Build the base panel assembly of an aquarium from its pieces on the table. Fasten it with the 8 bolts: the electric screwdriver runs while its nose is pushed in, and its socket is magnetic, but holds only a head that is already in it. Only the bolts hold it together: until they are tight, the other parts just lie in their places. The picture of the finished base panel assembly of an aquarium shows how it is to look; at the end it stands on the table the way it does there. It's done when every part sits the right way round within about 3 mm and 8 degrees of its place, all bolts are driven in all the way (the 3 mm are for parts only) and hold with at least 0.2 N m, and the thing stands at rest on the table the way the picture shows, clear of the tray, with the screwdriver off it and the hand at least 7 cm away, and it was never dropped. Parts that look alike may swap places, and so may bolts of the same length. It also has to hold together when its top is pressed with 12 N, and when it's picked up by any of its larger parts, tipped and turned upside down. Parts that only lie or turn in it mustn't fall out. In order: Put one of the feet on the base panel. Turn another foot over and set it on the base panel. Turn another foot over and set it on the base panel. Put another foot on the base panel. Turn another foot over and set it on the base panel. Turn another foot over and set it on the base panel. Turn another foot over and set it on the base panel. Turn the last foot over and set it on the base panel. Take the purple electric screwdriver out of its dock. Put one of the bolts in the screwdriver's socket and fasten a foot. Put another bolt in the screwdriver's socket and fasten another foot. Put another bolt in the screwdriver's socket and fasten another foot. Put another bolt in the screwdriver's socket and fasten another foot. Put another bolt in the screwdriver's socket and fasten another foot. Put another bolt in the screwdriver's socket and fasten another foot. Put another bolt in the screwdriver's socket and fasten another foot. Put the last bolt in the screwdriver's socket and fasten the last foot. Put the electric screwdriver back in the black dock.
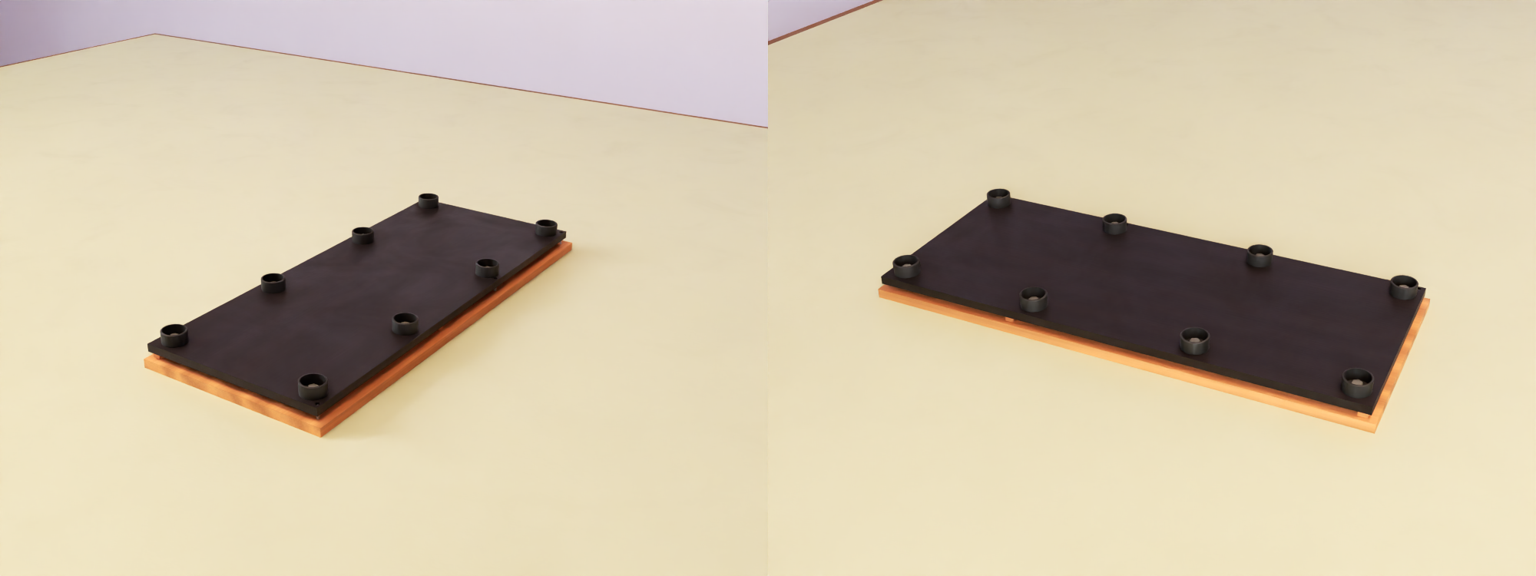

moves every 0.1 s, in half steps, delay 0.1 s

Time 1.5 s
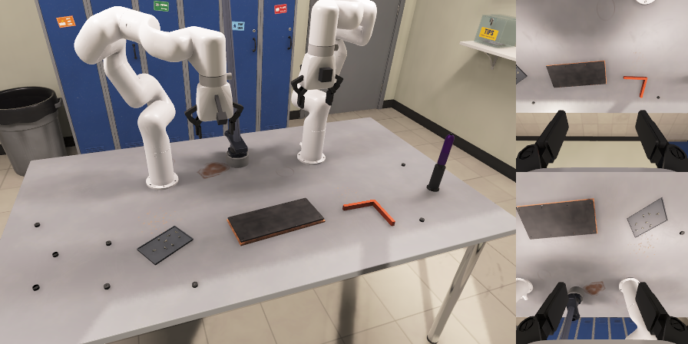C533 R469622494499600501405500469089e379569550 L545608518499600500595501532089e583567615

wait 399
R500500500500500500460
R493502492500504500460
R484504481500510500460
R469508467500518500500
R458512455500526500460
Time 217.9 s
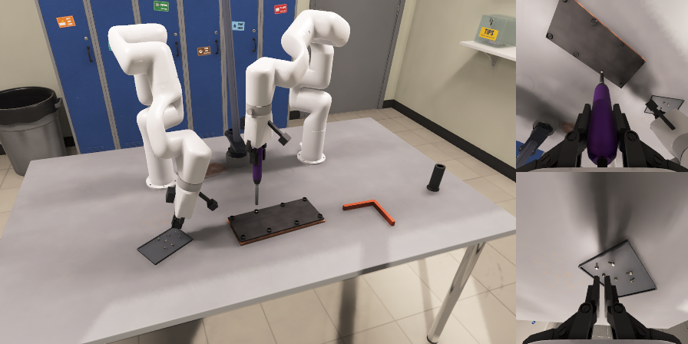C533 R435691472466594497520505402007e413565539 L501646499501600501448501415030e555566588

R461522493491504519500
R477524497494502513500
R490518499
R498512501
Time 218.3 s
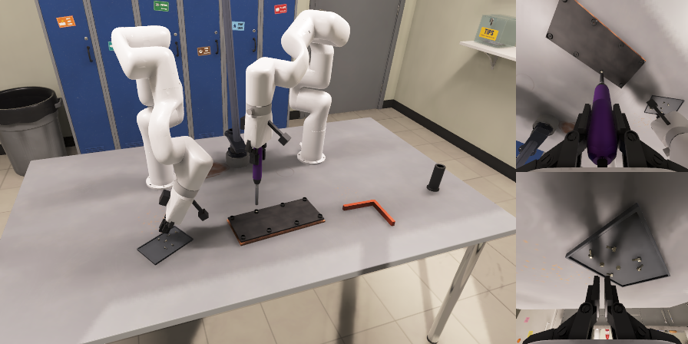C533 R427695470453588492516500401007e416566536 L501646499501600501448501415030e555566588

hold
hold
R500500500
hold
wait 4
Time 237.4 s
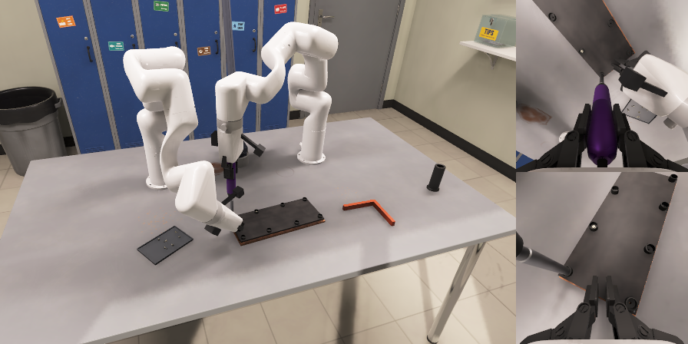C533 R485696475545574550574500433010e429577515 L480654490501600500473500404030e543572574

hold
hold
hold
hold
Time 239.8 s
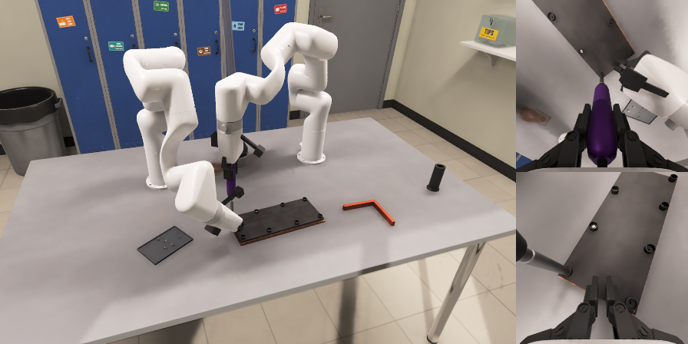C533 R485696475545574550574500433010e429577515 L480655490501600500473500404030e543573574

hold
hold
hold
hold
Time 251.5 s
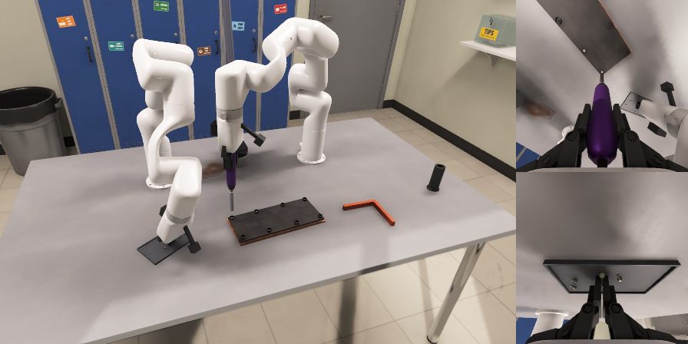C533 R433699461468591527435499424002e434575523 L480646490501600500473500404030e544572575

hold
hold
hold
hold
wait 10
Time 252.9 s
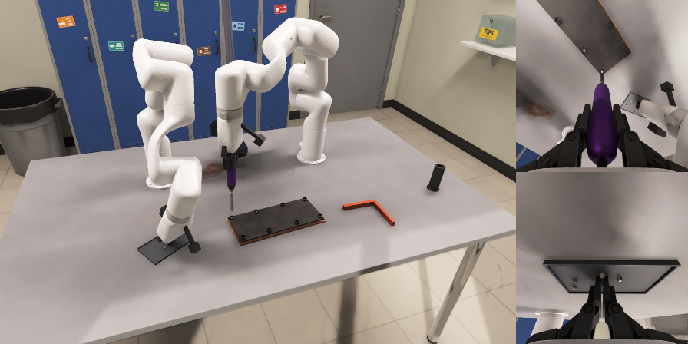C533 R433699461468591527435499424002e434575523 L480646490501600500473500404030e544572575

R498498501 L502496499500502500500
R499490503 L503490498500504500500
R504480502498498497500 L507482496500510500500
R513474502498498492500 L510478494500518500500
R523476507497496483500 L517478493500526500500
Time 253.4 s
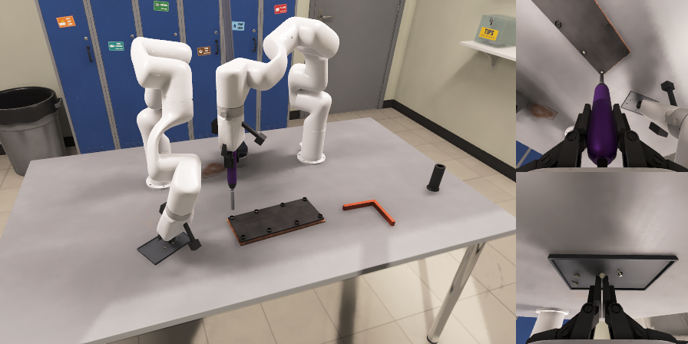C533 R433696461469591526436500423002e432574525 L481644490501600500468500405030e544572575

R533480513495492475500 L522480490500532500500
R540486514492490470500 L523480489500534500500
R546490515490490467500 L524482490500536500500
R548494518489490465500 L524482490500538500500
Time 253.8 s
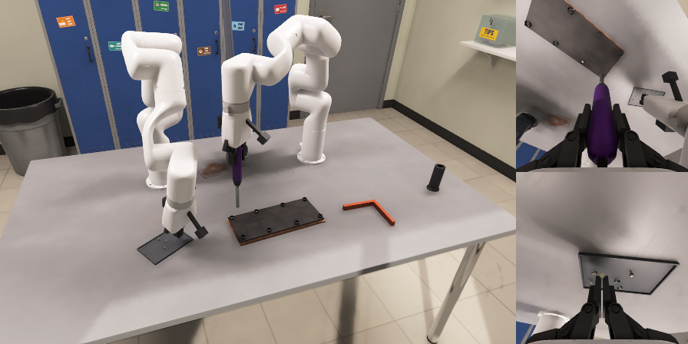C533 R440693464484597521441507420002e425569530 L486640488501600500447500415030e545571575

R547492517489490465500 L525482488500538500500
R547492517489490465500 L523482489501538502500
R549492516487488466500 L523482489501536502500
R547494517486488464500 L522482490500534500500
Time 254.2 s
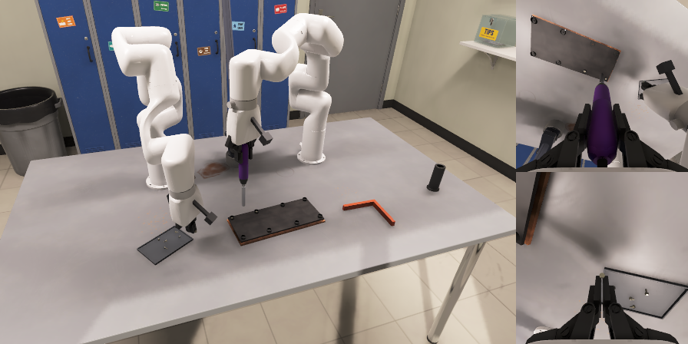C533 R450691467507599512450514415002e416566536 L491636485500600500426500433030e547571575

R550492517486490464500 L523484491499532498500
R547492517484490465500 L517486493500524500500
R550490517483488466500 L510490494500518500500
R547492517483490466500 L505496497
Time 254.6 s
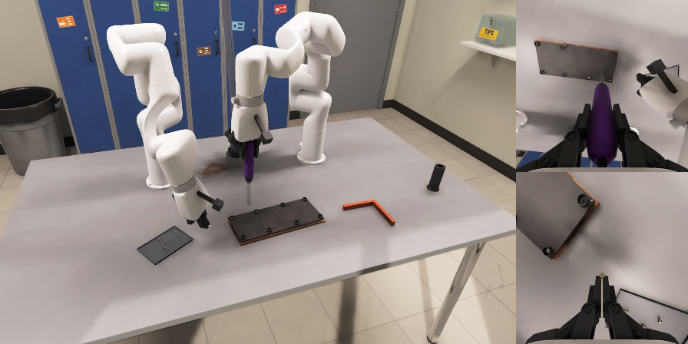C533 R460689470531595503461516409002e411565540 L495633483501600499414500450030e549570575

R547490517484490468500
R545492518482490469500 L500498500500500500500
R547490517482492469500
R548492518482492469500
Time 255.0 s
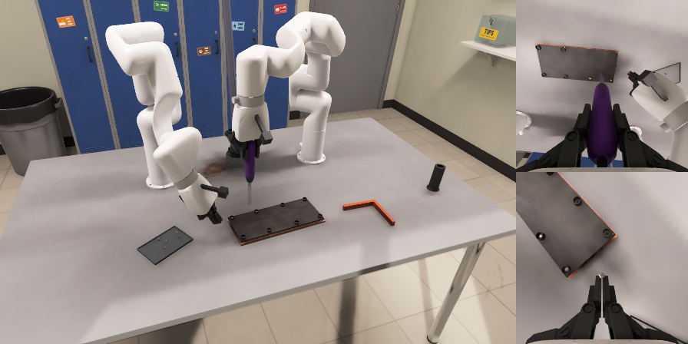C533 R469688474552585494471512405002e410564542 L495633483501600499412500452030e549570575

R549490516479492468500
R550490515480492470500
R548490511483494475500
R550490506487496482500
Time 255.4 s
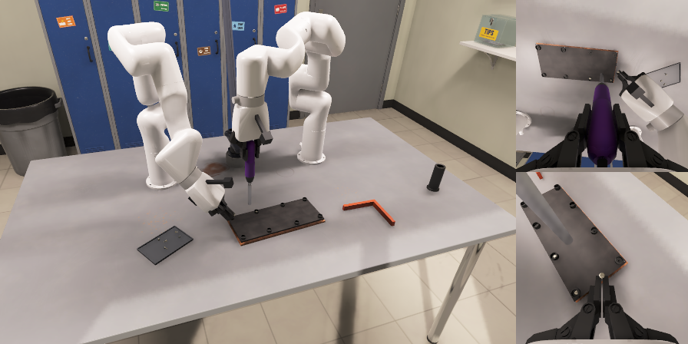C533 R479686477569571486477504403002e411564542 L495634483501600499412500452030e549570575

R547490501491498489500
R536492498496498493500
R523494496
R512498497
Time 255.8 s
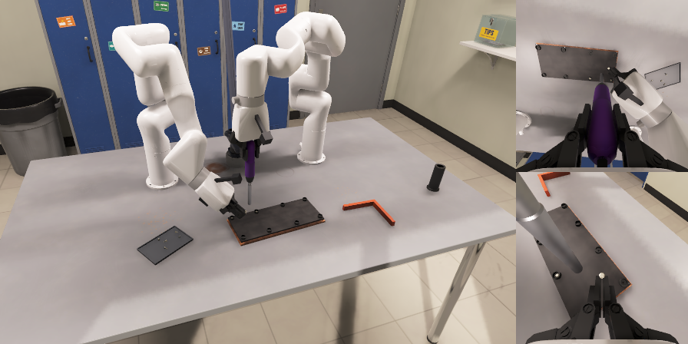C533 R487684477574565484479500402002e415565541 L495634483501600499412500452030e549570575

hold
hold
hold
hold
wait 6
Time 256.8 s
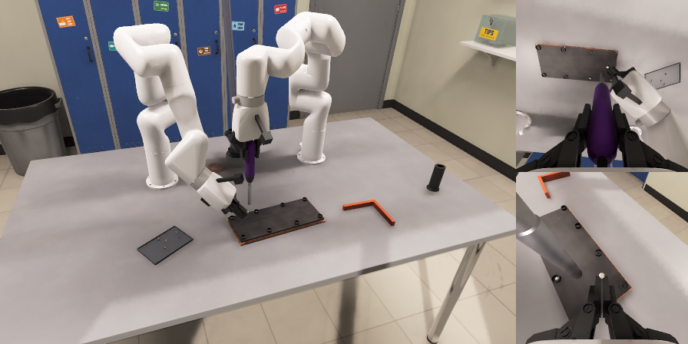C533 R489684477575565484479500402002e416565540 L495634483501600499412500452030e549570575

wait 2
R499500503
R502498511
R503498521
R506496531
R506496531
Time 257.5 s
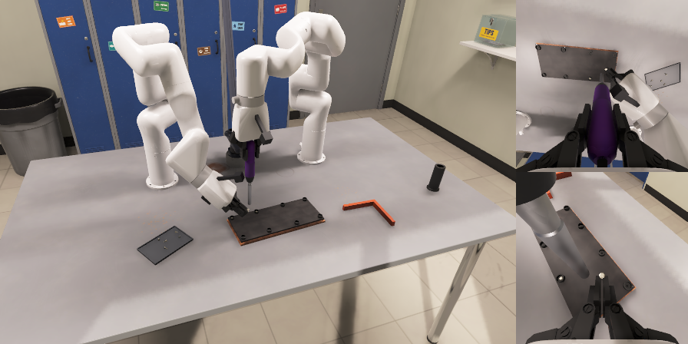C533 R489684480574565484479500402002e415565541 L495634483501600499412500452030e549570575

R507496524
R503496512
R501496506
hold
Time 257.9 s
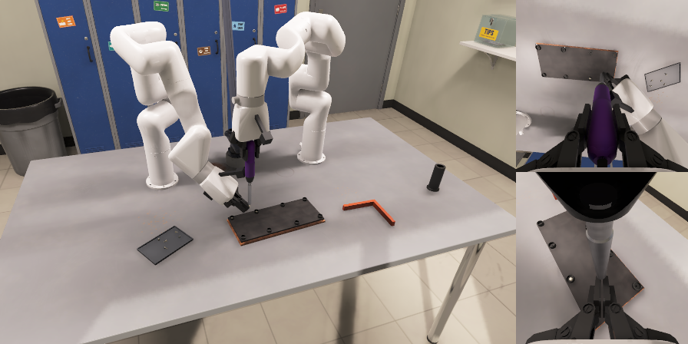C533 R490683484575565484479500402002e412564543 L495634483501600499412500452030e549570575

R500498500
R500498500
R500496500
R500496500
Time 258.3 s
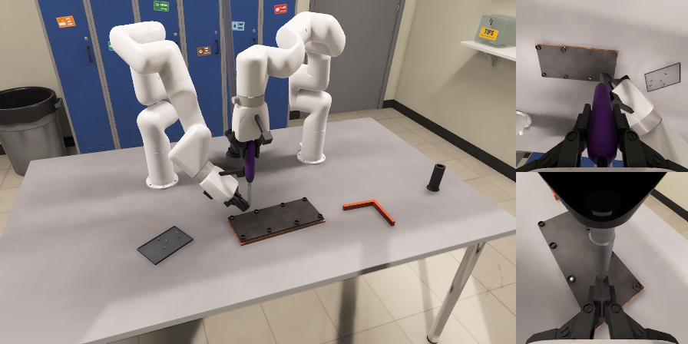C533 R490682484574565484479500402002e412564543 L495634483501600499412500452030e549570575

R500494500
R500496500
hold
hold
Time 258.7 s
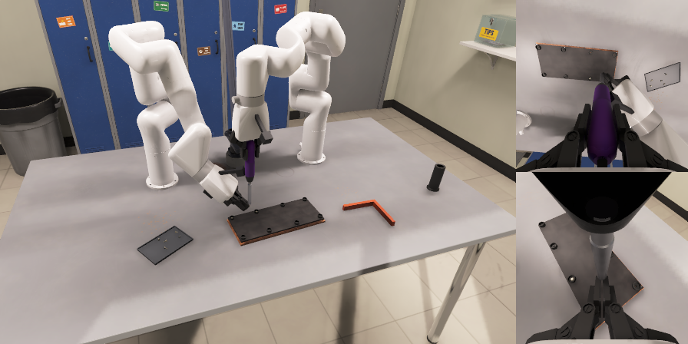C533 R490682484574565484479500402002e411564544 L495633483501600499412500452030e549570575

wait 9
R500500500500500500514
R500500500500500500504
R498500501
R492502502
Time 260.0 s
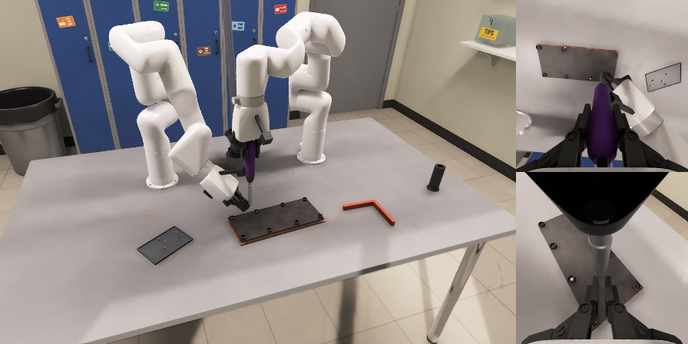C533 R490682484574565484479500402011e411564544 L495634483501600500412501452030e549570575

R484506505
R479512503500500504500
R479520503502500511500 L500496496
R486528504503500517500 L497500488
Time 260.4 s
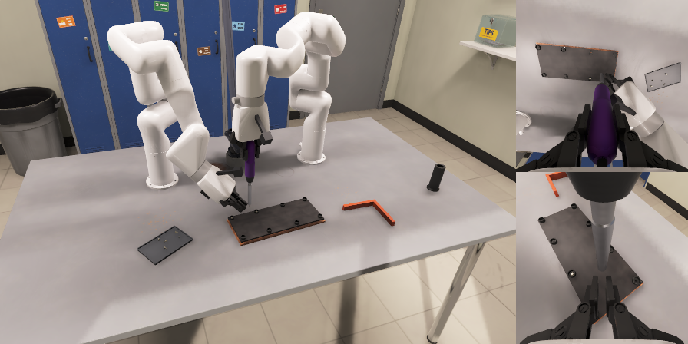C533 R487683485573566484479500402010e410564544 L495634483501600499412500452030e549570575

R495536503505500520500 L494506474
R506538499505500520500 L489514458
R508540498503500517500 L486522448
R509536499502500511500 L487534445
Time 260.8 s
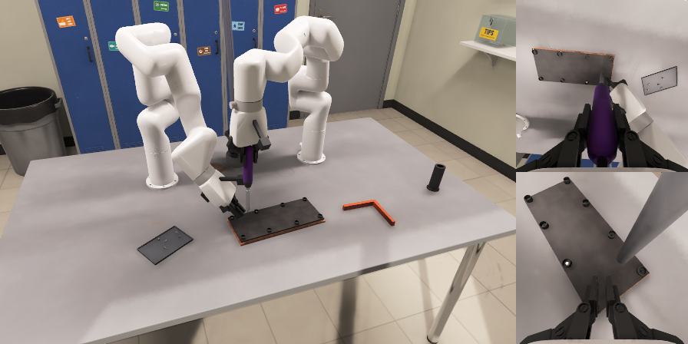C533 R486691485563576487479500402010e416565542 L493635477501600500412501452030e547573570

R503528498501502506500 L487546450
R502518499 L489550458
R500508500 L491548473
L495540484
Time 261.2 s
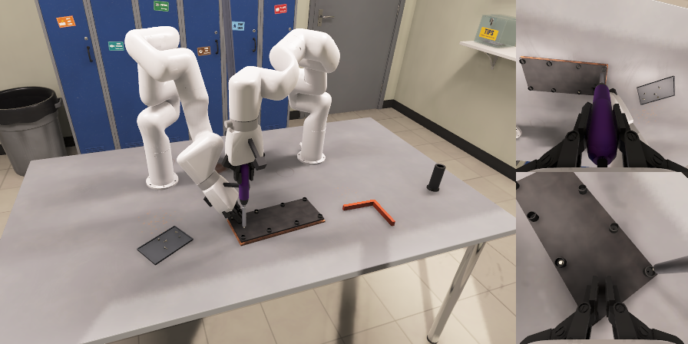C533 R487696485560579487479500402010e423567539 L491645467501600500412501452030e542580561

L499530494
L501518497
L500508500
L500502500
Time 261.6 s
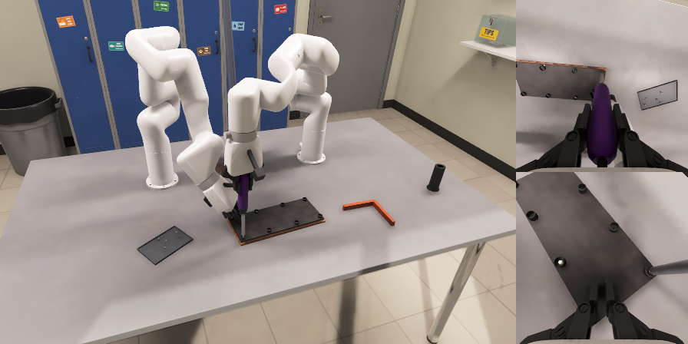C533 R487696485560579487479500402010e424567539 L491651466501600499412501452030e542582559

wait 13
R500502500
R500504500 L500500500
L502502499
L502504499
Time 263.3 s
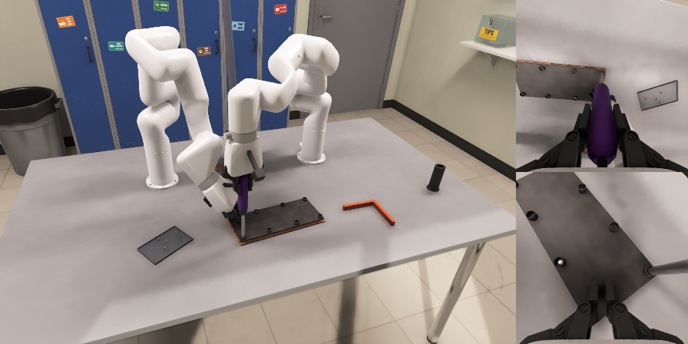C533 R487696485560579487479500402010e424567539 L490652466501600499412500452030e542582559

L500506500
L500504500
L500502500
hold
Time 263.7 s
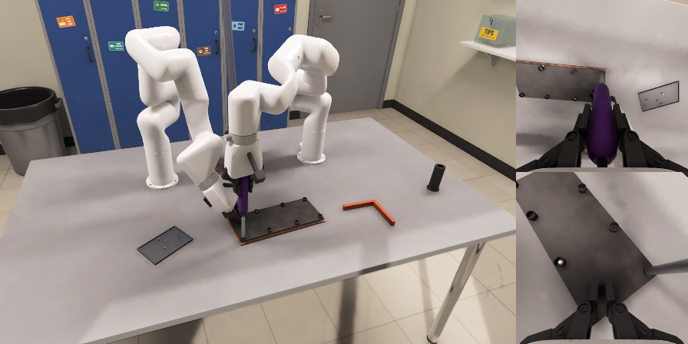C533 R487696485560579487479500402010e424567539 L491653466501600499412500452030e542582559

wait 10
R500506500
hold
R500508500
L500500500
L500502500
L500504500
hold
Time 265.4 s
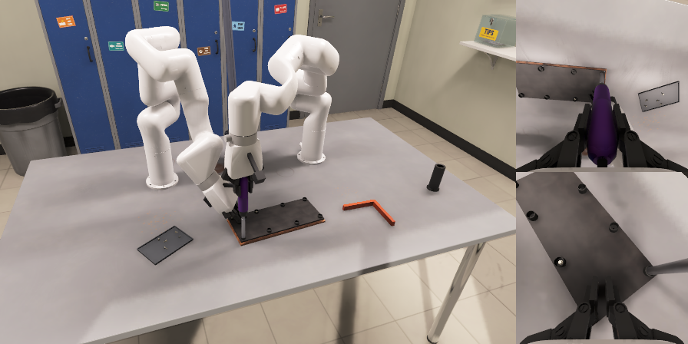C533 R487696485561578487479500402010e424567539 L491653466501600499412500452030e542582559

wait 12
L500504500
L500506500
L500510500
L500512500
hold
L500510500
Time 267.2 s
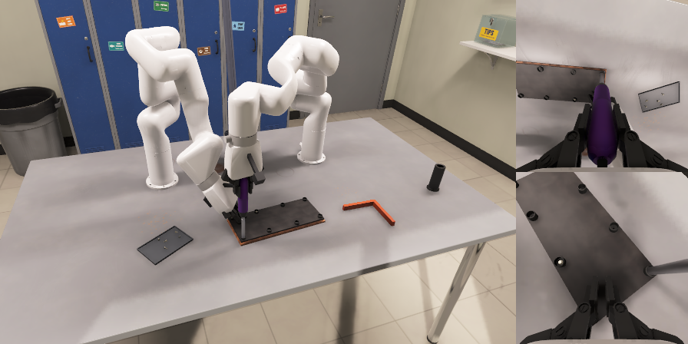C533 R487696485561578487479500402010e424567539 L491654465501600499412500452030e542582558

hold
hold
hold
L500510500
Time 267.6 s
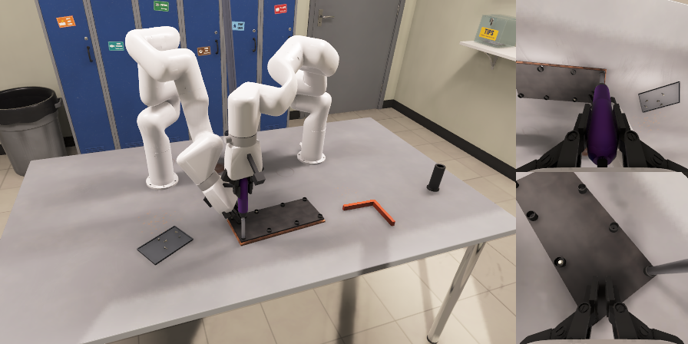C533 R487696485561578487479500402010e424567539 L490654465501600500412501452030e542582558

hold
hold
L500510500
hold
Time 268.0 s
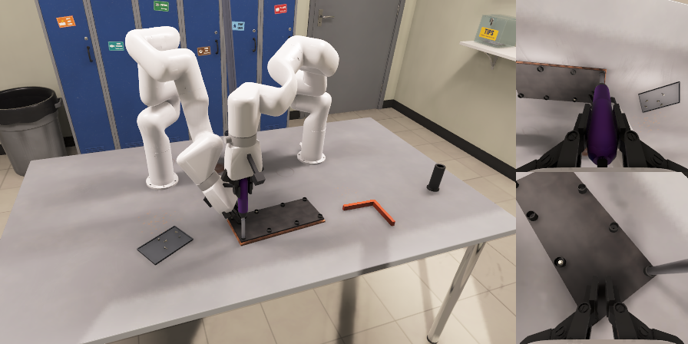C533 R487696485561578487479500402010e424567539 L490654465501600500412501452030e542582558

hold
hold
L500510500
hold
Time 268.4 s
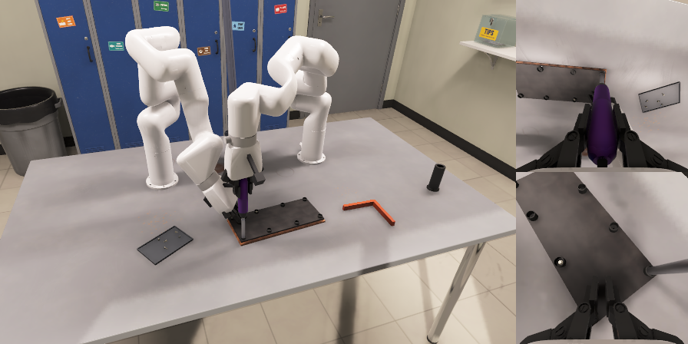C533 R487696485561578487479500402010e424567539 L490654465501600500412501452030e541582558

hold
hold
L501510502
hold
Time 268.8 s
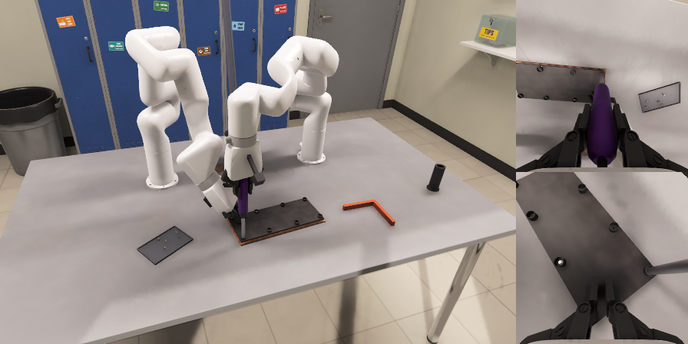C533 R487696485561578487479500402010e424567539 L490654465501600500412501452030e541582558

L500510500
hold
L500510500
hold
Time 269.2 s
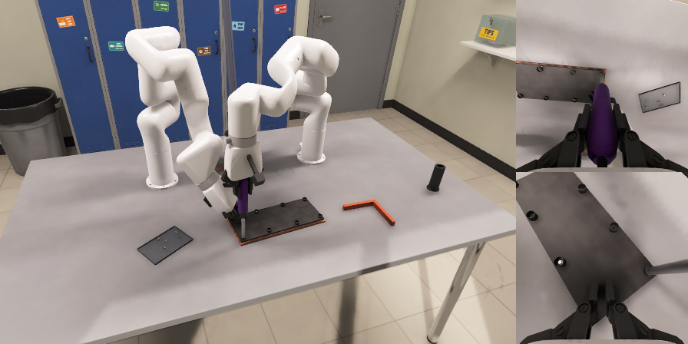C533 R487696485561578487479500402010e424567539 L490654465501600500412501452030e541582558

hold
hold
hold
hold
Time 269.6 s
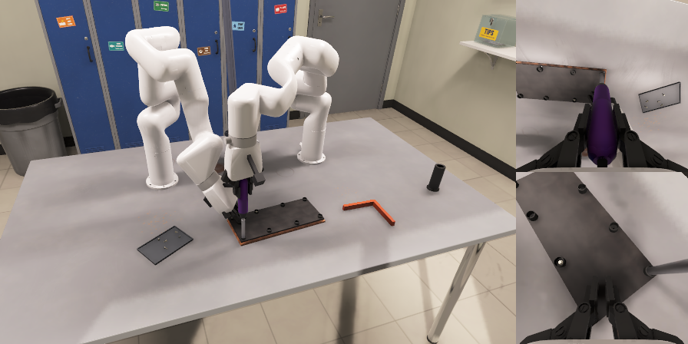C533 R487696485561578487479500402010e424567539 L490655465501600500412501452030e542582558

hold
L500510500
hold
hold
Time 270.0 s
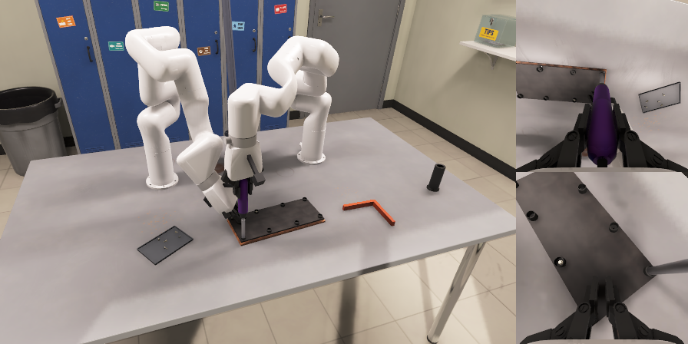C533 R487696485561578487479500402010e424567539 L490655465501600500412501452030e542582558

hold
hold
hold
hold
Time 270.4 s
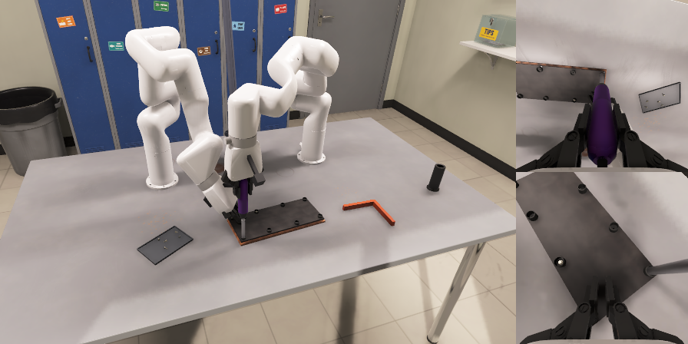C533 R487696485561578487479500402010e424567539 L490655465501600500413501451030e541582558

hold
hold
L500512500
hold
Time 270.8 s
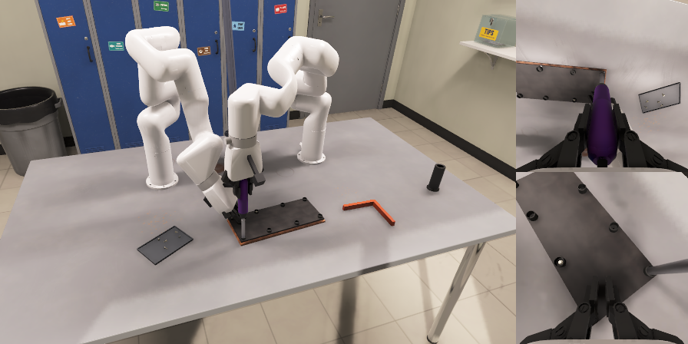C533 R487696485561578487479500402010e424567539 L490655465501600500412501452030e541582558

L500514500
hold
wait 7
L501508502
L501500502
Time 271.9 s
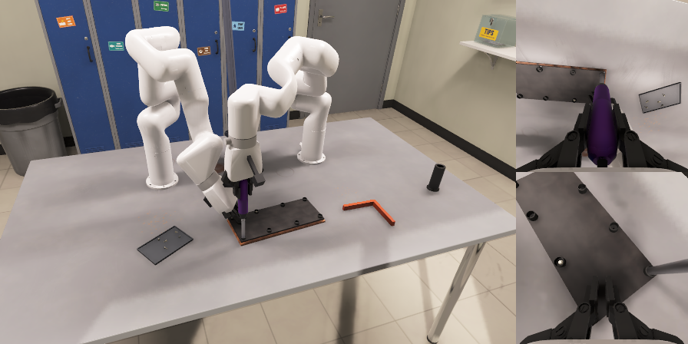C533 R487696485561578487479500402010e424567539 L490655465501600500412501452030e541582558

L501494502
L500494500
L500494500
L499492498
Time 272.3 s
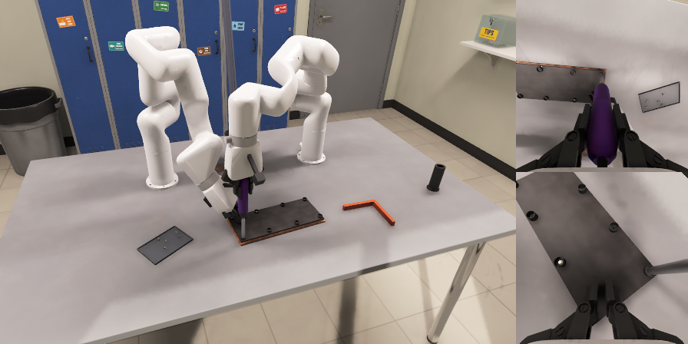C533 R487696485561578487479500402010e424567539 L491654465501600499412500452030e542582559

L500484500
L500472500
L500462500
L500464500
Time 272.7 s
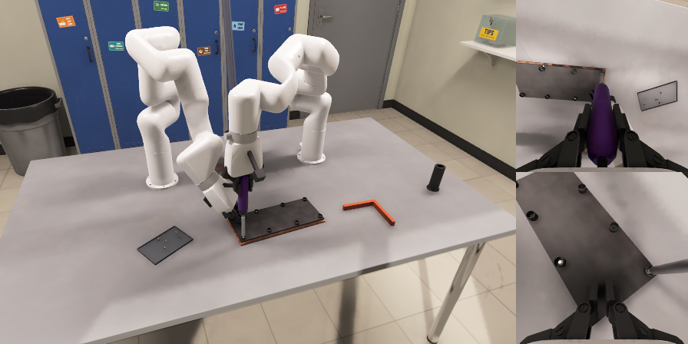C533 R487696485561578487479500402010e424567539 L491650465501600499412500452030e542582559

L500470500
L500480500
hold
L500500500
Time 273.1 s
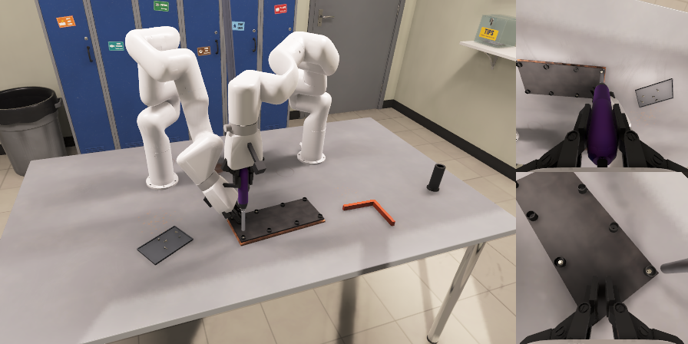C533 R487696485561578487479500402010e424567539 L491646465501600499412500452030e542582559

hold
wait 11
R500502500
R500494500498498501500
R496484498495494503500
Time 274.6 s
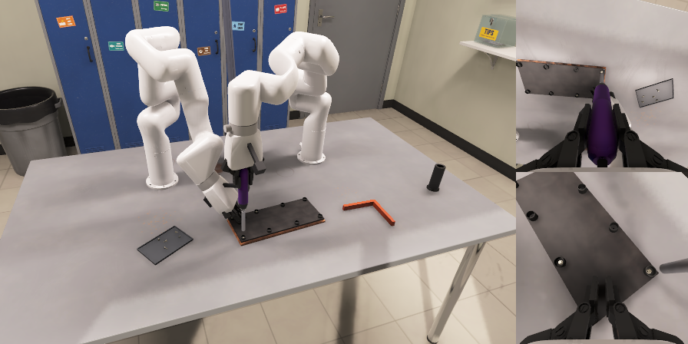C533 R487696485560579487479500402010e424567539 L491646465501600499412500452030e542582559

R495474496492488502500
R489478493487482505500
R480488489483476507500
R476494486479472508500
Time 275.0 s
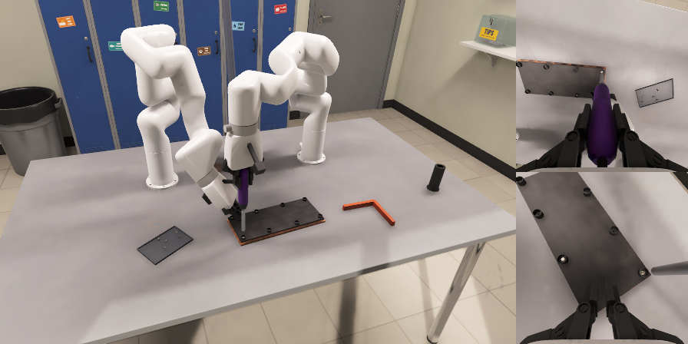C533 R486692484559579487487494401010e420566541 L491646465501600499412500452030e542582559

R476498486479470508500
R477500488477468509500
R476498486477468509500
R476500486477468509500
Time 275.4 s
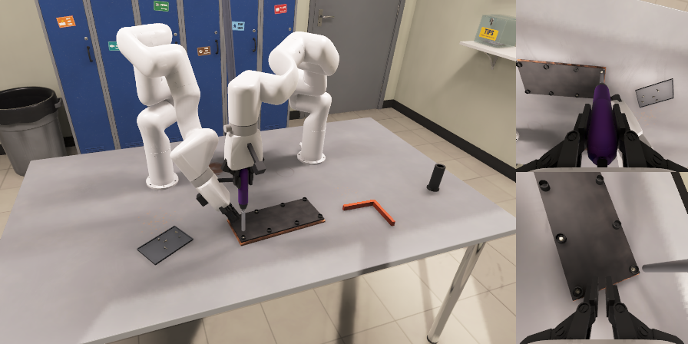C533 R481691481557581488508479403010e417565541 L491646465501600499412500452030e542582559

R478500485479468508500
R476502486479468508500
R473500486479468508500
R477500488480468509500
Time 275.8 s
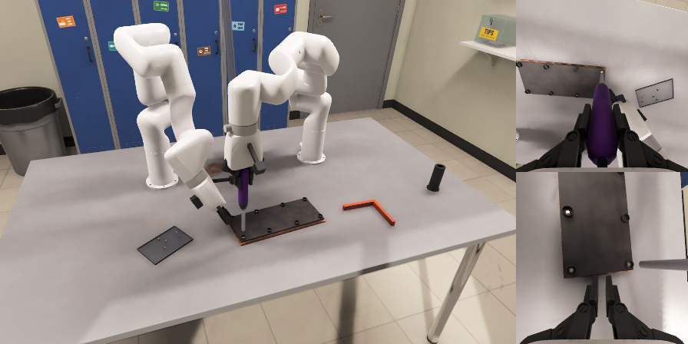C533 R476691478555582488532465412010e415565541 L491646465501600499412500452030e542582559

R478500485480468509500
R476500486480468509500
R473500486481468507500
R475500489481468507500
